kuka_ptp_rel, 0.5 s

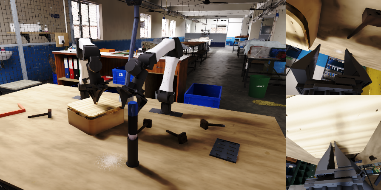R joints 47 27 71 67 83 -24, 344 3 877, 9 27 -96, -95 31 0, 7. L joints 15 -16 126 37 88 14, 343 204 865, 52 -18 -83, 8 98 -16, 75. Camera 1135 604 1220, -88 -37 -30, -39 92 2

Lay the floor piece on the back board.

R: PTP_REL {A1 0.06, A2 -0.49, A3 2.30, A4 -1.81, A5 0.14, A6 0.00}
R: GRIP(0.0)
L: PTP_REL {A1 0.03, A2 -0.02, A3 0.06, A4 -0.01, A5 0.00, A6 0.01}
